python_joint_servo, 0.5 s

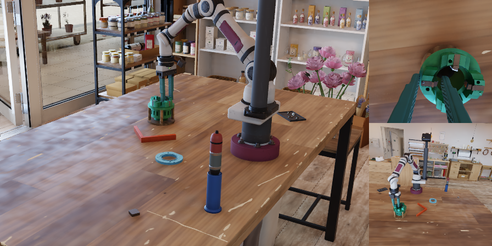R joints 15 45 83 -19 65 -20, 444 -125 92, -5 1 -100, 21 98 0, 34. Camera -580 1514 665, 47 -82 -33, -86 -51 3
arm.servo_j([0.267, 0.784, 1.440, -0.323, 1.133, -0.357])
arm.gripper.move(0.034)

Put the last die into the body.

arm.servo_j([0.270, 0.784, 1.437, -0.325, 1.138, -0.361])
arm.gripper.move(0.031)
